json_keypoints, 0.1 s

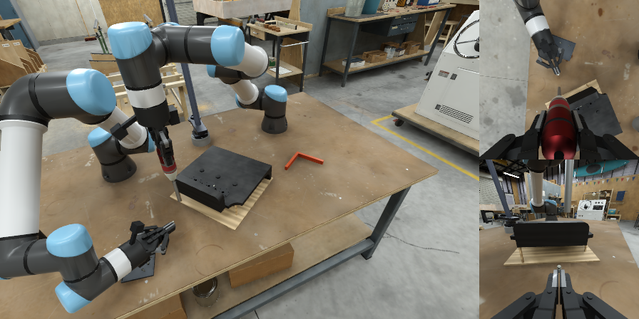R 557 -269 89, -49 84 -23, 87 50 0, 2. L 540 -210 356, -1 -1 -100, -99 -13 1, 37. Camera 1076 -218 724, -72 29 -63, 41 91 -5
{"right": {"points": [615.8, -370.4, 115.6, 547.7, -274.7, 88.6, 566.8, -263.6, 88.6]}, "left": {"points": [540.7, -208.8, 476.4, 511.2, -213.1, 356.7, 567.9, -206.0, 356.1]}}

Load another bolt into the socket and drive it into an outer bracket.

{"right": {"points": [615.8, -370.5, 115.6, 547.7, -274.8, 88.6, 566.8, -263.7, 88.6]}, "left": {"points": [539.4, -229.8, 440.4, 515.7, -232.4, 320.4, 562.7, -229.0, 320.3]}}
